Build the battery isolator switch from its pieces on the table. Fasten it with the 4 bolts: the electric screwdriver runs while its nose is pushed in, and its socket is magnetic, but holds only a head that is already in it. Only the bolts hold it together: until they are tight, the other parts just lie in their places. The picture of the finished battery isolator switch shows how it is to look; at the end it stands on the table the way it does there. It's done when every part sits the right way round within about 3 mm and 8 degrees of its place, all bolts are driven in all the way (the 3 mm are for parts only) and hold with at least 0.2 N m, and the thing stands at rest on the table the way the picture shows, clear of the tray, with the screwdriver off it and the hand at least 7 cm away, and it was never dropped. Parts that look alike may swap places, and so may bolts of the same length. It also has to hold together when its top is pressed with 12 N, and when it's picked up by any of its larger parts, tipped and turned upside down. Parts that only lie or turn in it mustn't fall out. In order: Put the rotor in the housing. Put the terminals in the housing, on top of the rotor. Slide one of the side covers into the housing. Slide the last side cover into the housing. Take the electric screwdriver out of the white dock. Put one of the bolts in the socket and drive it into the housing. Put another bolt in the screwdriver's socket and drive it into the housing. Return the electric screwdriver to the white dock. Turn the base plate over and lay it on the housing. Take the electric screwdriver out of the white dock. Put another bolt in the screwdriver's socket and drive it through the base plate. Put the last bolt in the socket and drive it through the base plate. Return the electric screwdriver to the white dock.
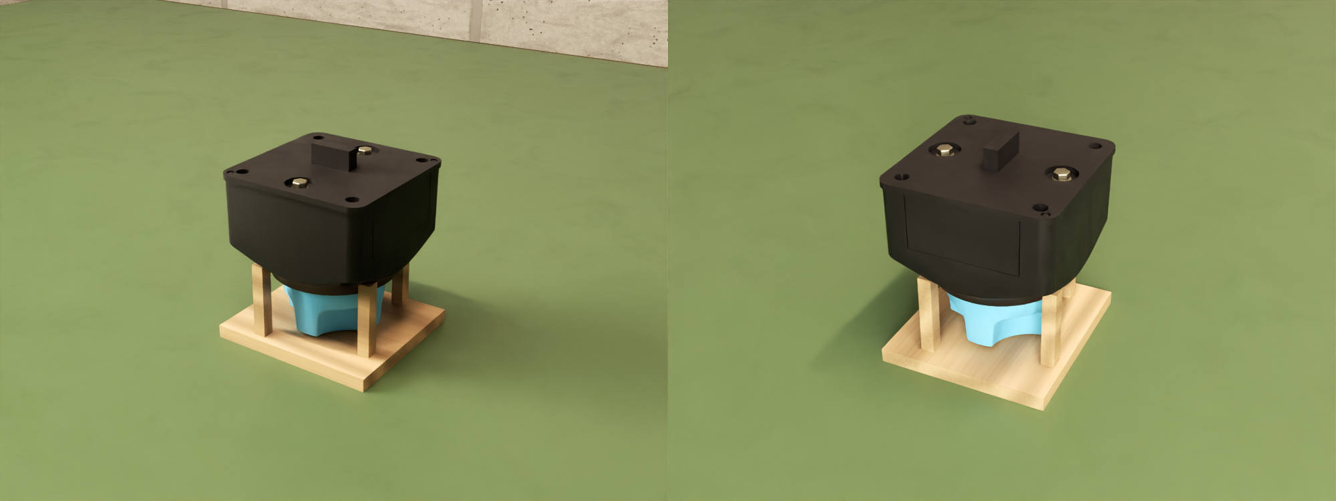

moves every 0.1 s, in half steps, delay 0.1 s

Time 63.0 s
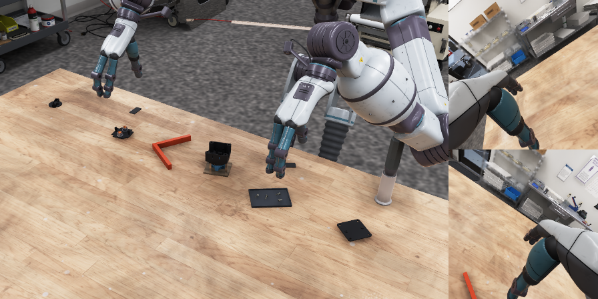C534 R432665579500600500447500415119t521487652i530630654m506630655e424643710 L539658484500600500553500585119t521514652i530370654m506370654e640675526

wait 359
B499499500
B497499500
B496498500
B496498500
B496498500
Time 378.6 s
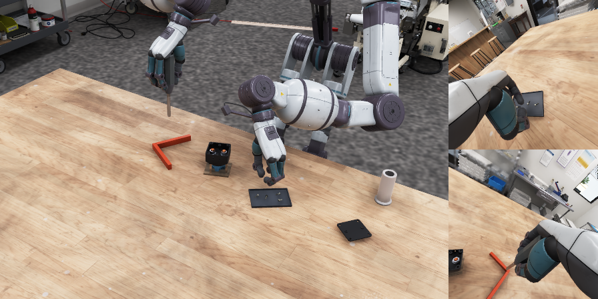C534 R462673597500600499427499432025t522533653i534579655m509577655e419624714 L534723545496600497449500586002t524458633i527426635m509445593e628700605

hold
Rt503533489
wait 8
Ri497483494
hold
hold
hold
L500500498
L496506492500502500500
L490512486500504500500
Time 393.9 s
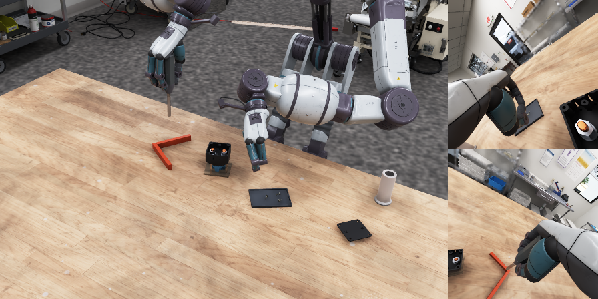C534 R462673597500600499427499432025t522533653i535579655m509577655e419624714 L529716547516593467498534594000t525449632i528433634m509445579e635691594

L501480542469544471500
Rt503533489 L503482540471542473500
R508496496500498500500 L505484538471542473500
R520494492500494500500 L505484538471542471500e539462475
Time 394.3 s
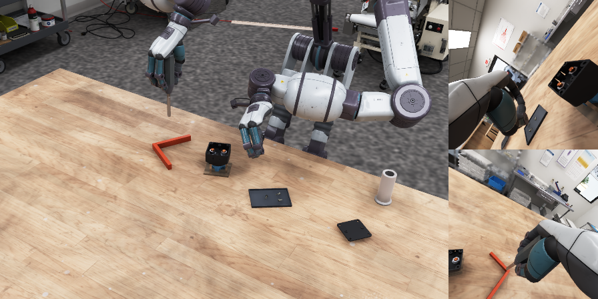C534 R462673597500600499427499432025t522533653i535579655m509577655e419624714 L529711556519576438540551576000t525449632i528433634m509445579e643685589

R538490483502486498500 L505484540471544471500
R553484475502480498500 L503482542469546471500
R569480467502474498500e509494452 L505484542469546471500e546456477
R581478462502470500500 L507482538471544471500
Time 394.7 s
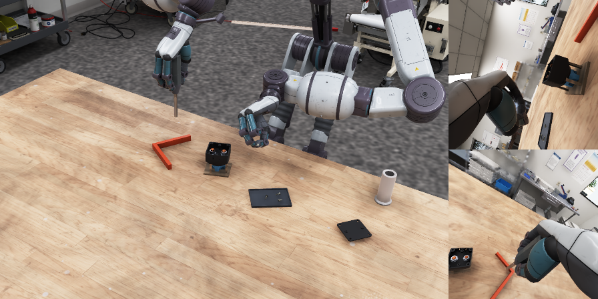C534 R467672595501600500432500427025t522533653i535579655m509577655e420624709 L529707563513560421567553551000t525449632i528433634m509445579e651677584

R589476458502466498500 L507480536471544471500
R593478456502462498500e517494436 L507480536469546471500e550444479
R593476456500462498500 L507482536469546471500
R595476454500462498500 L507482534471544471500
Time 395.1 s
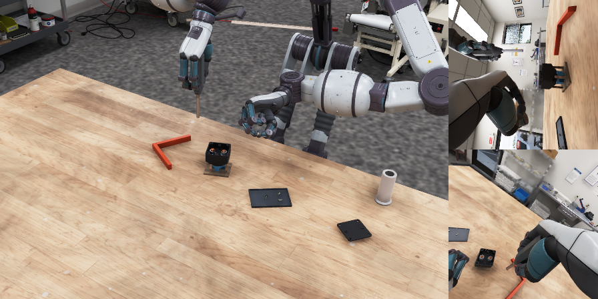C534 R484668587501600502450502414025t522533653i535579655m509577655e423623696 L530703571496539408589543515000t525449632i528433634m509445579e661667580

R595480456502464496500e526494429 L507484530473538475500
R591480458502464496500 L505484524478534478500
R587480458502466498500 L502490516484526482500
R587480460502466498500e533492433 L500492508490516488500e516468490
